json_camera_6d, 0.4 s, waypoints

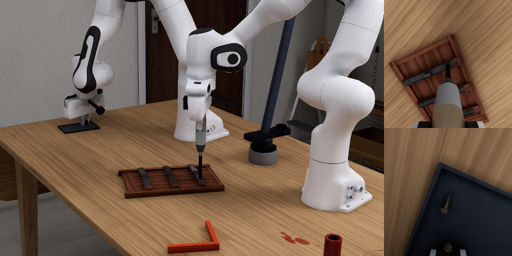R -443 -25 2525, -2 95 31, -60 23 -76, 2. L 28 -15 1873, 1 95 30, -18 30 -94, 32. Camera 774, 2 -95 -31
{"right": {"position": [-0.443, -0.025, 2.525], "rotation": [0.800, 0.196, -0.568, -0.600, 0.235, -0.765], "gripper": 0.002}, "left": {"position": [0.028, -0.015, 1.873], "rotation": [0.983, 0.052, -0.178, -0.185, 0.301, -0.936], "gripper": 0.032}}

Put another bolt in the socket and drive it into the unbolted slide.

{"right": {"position": [-0.443, -0.026, 2.525], "rotation": [0.800, 0.195, -0.568, -0.600, 0.235, -0.765], "gripper": 0.000}, "left": {"position": [0.029, -0.016, 1.874], "rotation": [0.983, 0.053, -0.178, -0.185, 0.299, -0.936], "gripper": 0.000}}
